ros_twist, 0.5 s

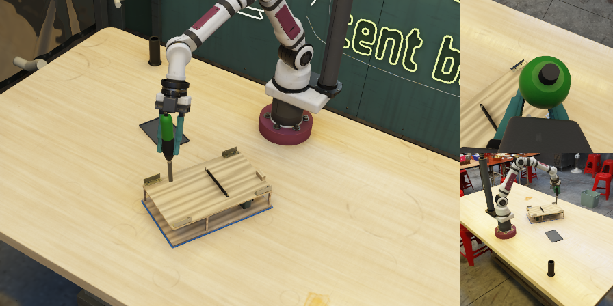R 509 -92 232, 46 19 -87, 34 -94 -3, 30. Camera 1498 624 1301, -66 -36 -66, -52 85 5

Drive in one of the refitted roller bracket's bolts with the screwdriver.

twist: {linear: {x: 0.134, y: 0.126, z: -0.034}, angular: {x: -0.03, y: -0.10, z: 0.29}}
gripper: {position: 0.000}
